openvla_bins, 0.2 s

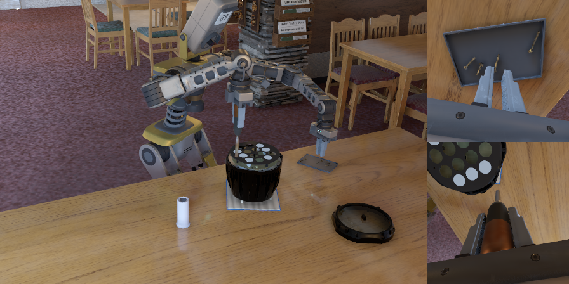R 82 -67 1636, -2 90 43, 34 42 -84, 31. L 453 44 2089, -3 90 44, -57 -37 73, 13. Base. Camera 991, 2 -90 -44

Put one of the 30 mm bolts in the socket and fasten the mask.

128 128 128 128 128 128 0 128 133 130 128 130 129 31 128 128 128
